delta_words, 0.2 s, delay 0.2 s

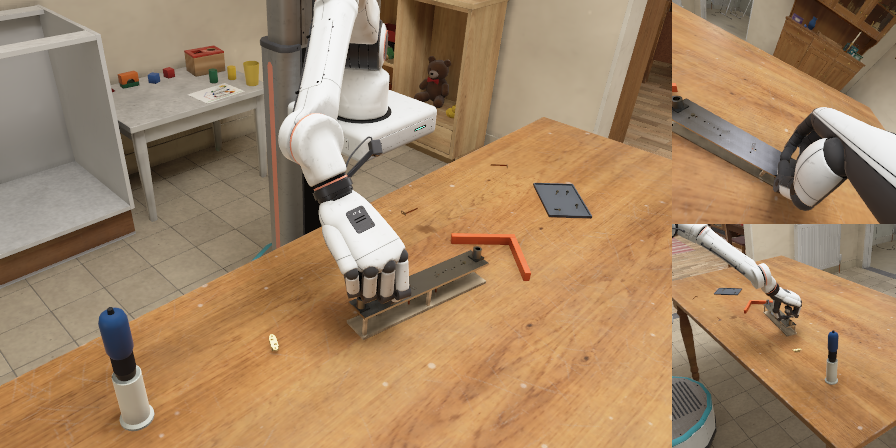R 87 662 791, 11 99 8, 55 1 -84, 0, tips 24 57 154, 26 76 157, 9 63 93, -14 60 82, -31 58 75. Base. Camera 717, 1 55 84, 100 -1 0

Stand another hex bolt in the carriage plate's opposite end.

R left 1 down 1 tipright 1t501504498i500498500m500500500r500499500l500500500
